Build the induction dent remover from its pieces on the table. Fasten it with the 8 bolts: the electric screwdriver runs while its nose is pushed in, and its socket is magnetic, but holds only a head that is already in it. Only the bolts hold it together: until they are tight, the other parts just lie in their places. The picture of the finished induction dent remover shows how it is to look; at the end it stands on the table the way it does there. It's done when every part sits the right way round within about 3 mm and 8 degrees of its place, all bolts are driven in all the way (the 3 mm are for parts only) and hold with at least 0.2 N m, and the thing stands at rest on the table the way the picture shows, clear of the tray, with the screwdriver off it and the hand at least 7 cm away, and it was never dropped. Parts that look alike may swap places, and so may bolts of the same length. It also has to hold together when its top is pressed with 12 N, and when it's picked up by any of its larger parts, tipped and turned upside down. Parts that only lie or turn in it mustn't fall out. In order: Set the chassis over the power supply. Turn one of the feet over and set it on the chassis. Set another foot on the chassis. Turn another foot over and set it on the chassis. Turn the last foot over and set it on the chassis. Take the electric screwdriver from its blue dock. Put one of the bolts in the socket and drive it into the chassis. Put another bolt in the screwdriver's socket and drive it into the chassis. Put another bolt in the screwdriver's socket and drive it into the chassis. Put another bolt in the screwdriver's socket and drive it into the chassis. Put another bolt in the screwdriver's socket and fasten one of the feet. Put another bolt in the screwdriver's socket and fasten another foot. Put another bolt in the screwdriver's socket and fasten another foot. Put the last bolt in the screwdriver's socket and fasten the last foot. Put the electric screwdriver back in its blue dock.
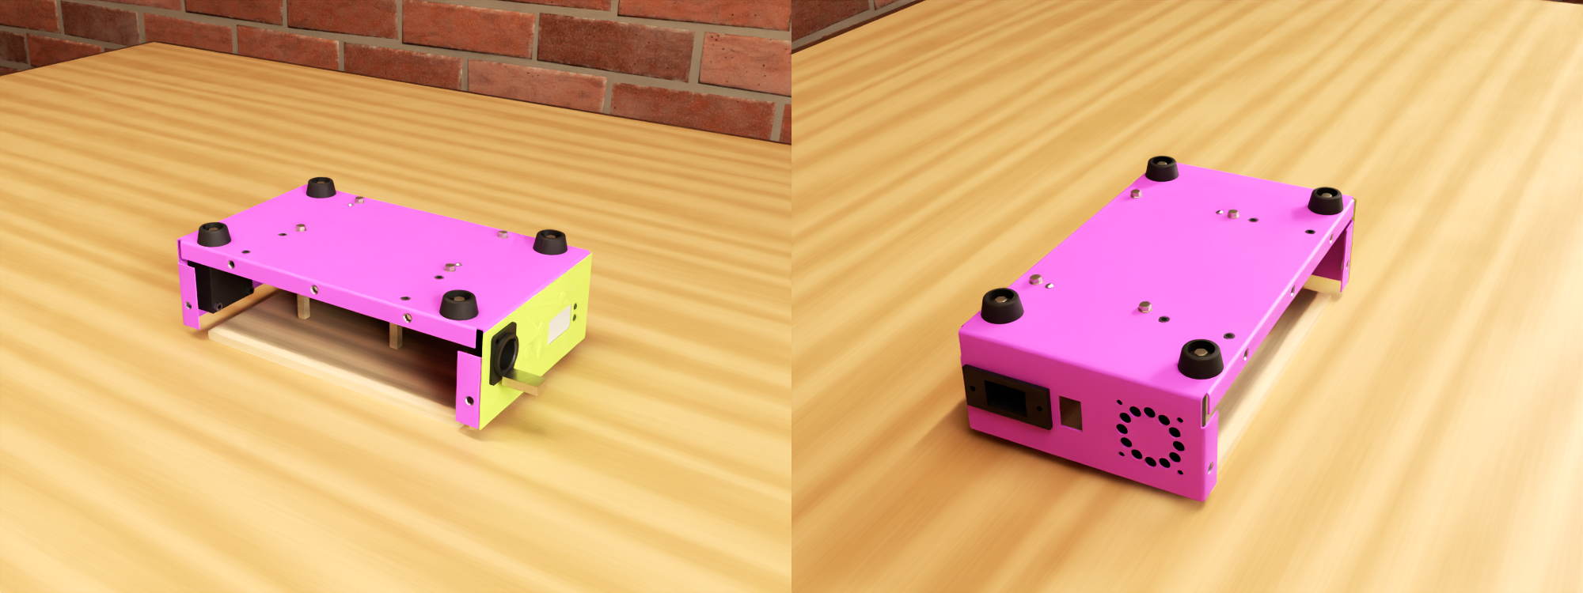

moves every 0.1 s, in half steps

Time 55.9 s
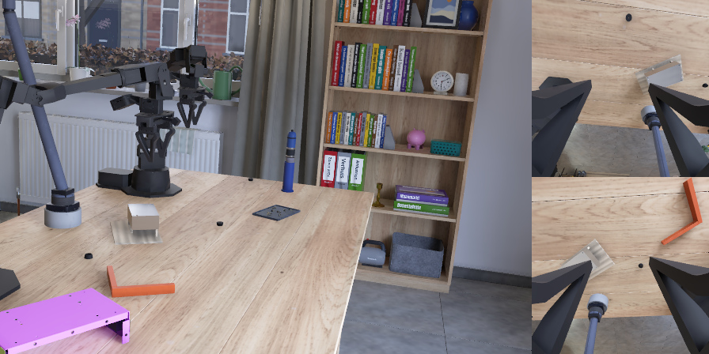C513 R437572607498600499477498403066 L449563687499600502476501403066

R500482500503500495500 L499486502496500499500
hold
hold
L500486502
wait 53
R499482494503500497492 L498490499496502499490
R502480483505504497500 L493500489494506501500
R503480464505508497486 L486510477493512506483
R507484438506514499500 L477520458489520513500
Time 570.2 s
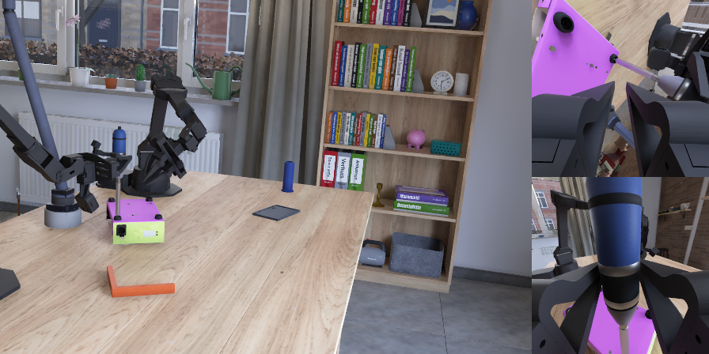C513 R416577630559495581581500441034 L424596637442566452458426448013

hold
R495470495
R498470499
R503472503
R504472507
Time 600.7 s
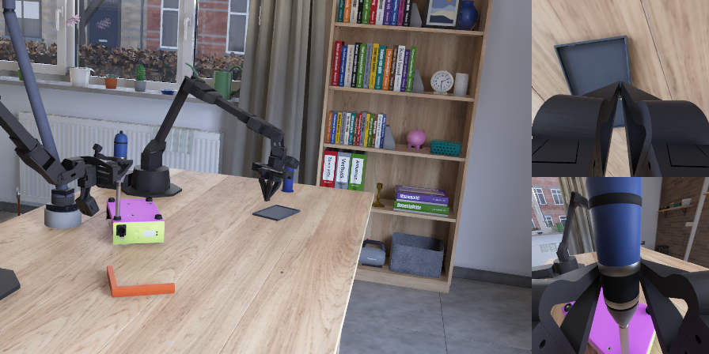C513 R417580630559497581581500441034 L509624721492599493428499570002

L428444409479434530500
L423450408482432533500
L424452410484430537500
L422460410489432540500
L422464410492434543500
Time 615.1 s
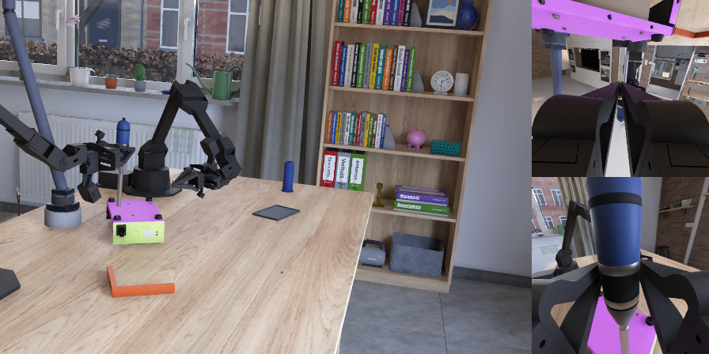C513 R418571631559497581581501441034 L440601655425513435565496424002

R512378505512502489500
R518380514512502489500
R530386528
R543392541
R555400556510504491500
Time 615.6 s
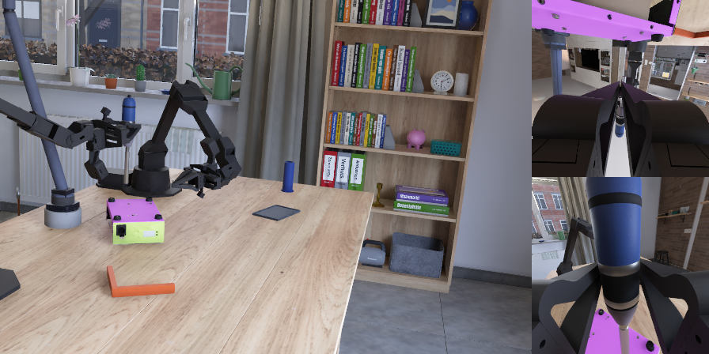C513 R421556635559494580581501441034 L440601655425513435565496424002

R569418569
R578430580509504494500
R581444585
R583456584508504492500
R577466576
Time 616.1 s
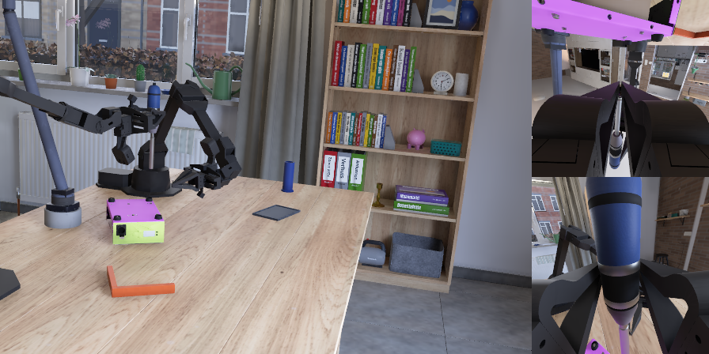C513 R435550651560493579580501440034 L440601655425513435565496424002

R567472564508504492500
R557474548509504494500
R545478530
R531484515507502496500
R521492503
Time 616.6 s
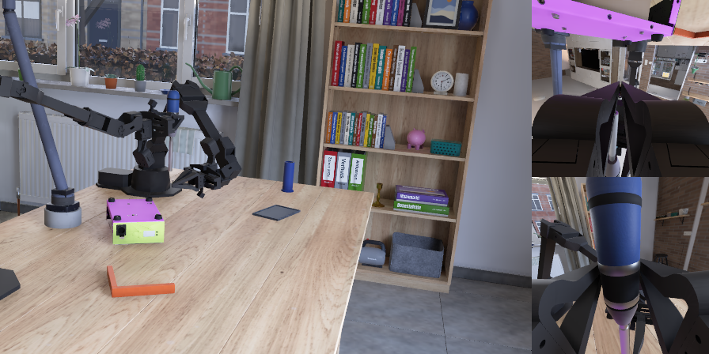C513 R445554662561494579579501438034 L440601655425513435565496424002

R514492497
R509486494
R506486492
R504484493
R502480493
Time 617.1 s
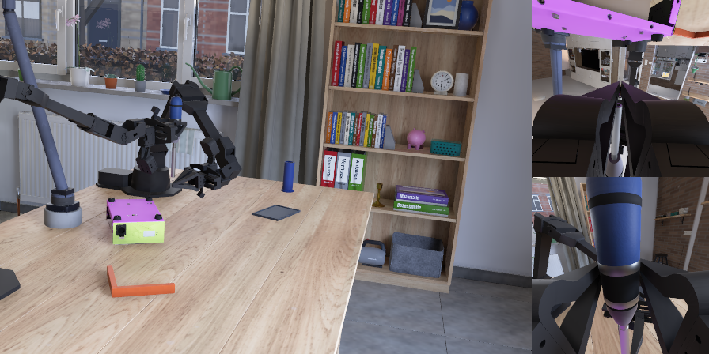C513 R447558662561493579579501438034 L440601655425513435565496424002

hold
R502472493
hold
hold
hold
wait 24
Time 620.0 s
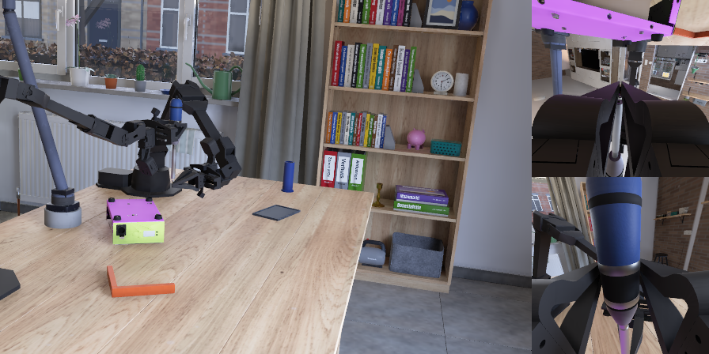C513 R447559662561493579579501438034 L440601655425513435565496424002

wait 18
R502468493
R502468491
R501470489
R500472490
R500472490
R500470492
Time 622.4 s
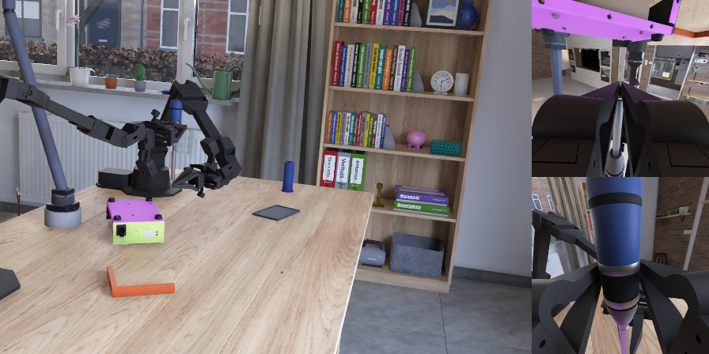C513 R447560661561493579579501438034 L440601655425513435565496424002

R500470492
R502472493
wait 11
R502480493503500497500 L503474497493500498500
R499492496502500500500 L501464496491500498500
R500508498499500502500 L500456494489500497500
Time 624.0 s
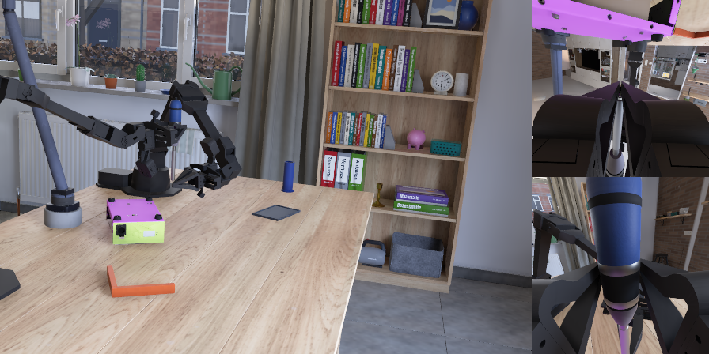C513 R447560661561493579579501439034 L440601655425513435565496424002

R502526500495500505500 L499446494487500497500
R502534501493500506500 L498442492485500498500
hold
hold
hold
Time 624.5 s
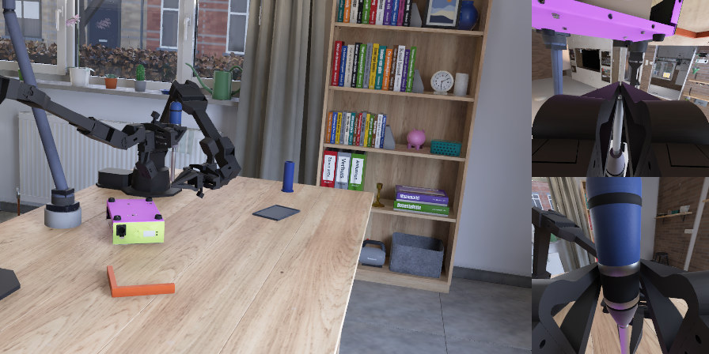C513 R447561662561494579579501439034 L439601655424513436564496423001

hold
hold
R501510498497502503500 L505450495487498497500
R501484496503502497500 L507464496491498498500
R499470496505500495500 L507472496493498498500
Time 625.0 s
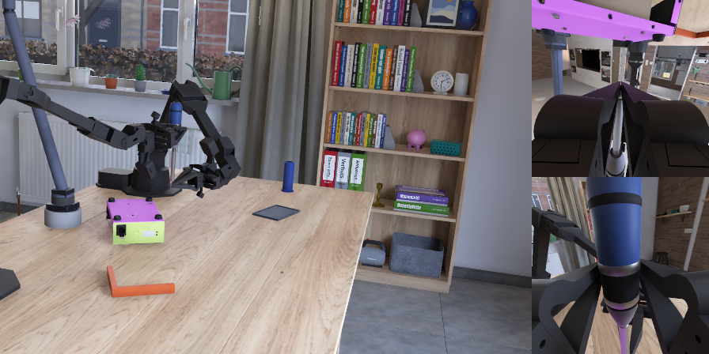C513 R447561661561494579579502439034 L439601655424513436564496423001

R499470496
R499472496
hold
hold
hold
